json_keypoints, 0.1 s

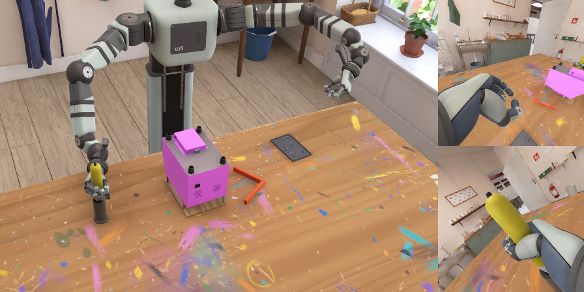R 669 -439 154, 90 44 -2, 44 -90 1, 0, tips 13 40 101, 18 42 105, 3 36 102, -10 35 100. L 549 375 288, -16 -77 -62, -98 21 0, 4, tips 15 -27 90, 15 -51 91, 5 -36 62, -9 -34 55. Base. Camera 1753 -579 1218, -71 32 -63, 37 93 7
{"right": {"points": [561.2, -491.6, 155.9, 664.8, -430.3, 153.5, 673.5, -448.3, 153.7], "thumb": [12.5, 39.5, 101.0], "index": [17.6, 42.5, 105.0], "middle": [3.0, 36.4, 102.4], "ring": [-9.6, 35.1, 100.5]}, "left": {"points": [568.7, 467.5, 362.0, 537.9, 377.8, 287.6, 561.1, 372.9, 287.7], "thumb": [14.8, -27.4, 90.2], "index": [15.3, -51.3, 91.5], "middle": [5.5, -36.0, 62.0], "ring": [-8.7, -34.0, 55.2]}, "base": [0.0, 0.0, 0.000]}

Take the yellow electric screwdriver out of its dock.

{"right": {"points": [560.7, -493.0, 164.0, 664.2, -431.5, 163.9, 673.1, -449.8, 164.0], "thumb": [19.9, 62.2, 88.5], "index": [15.6, 18.7, 91.5], "middle": [4.6, 31.6, 99.6], "ring": [-9.9, 34.5, 99.5]}, "left": {"points": [568.6, 468.1, 361.7, 538.0, 378.1, 287.5, 560.8, 373.3, 287.6], "thumb": [14.8, -27.3, 90.3], "index": [15.3, -51.4, 91.6], "middle": [4.7, -36.2, 62.1], "ring": [-8.7, -34.0, 55.3]}, "base": [0.0, 0.1, 0.000]}
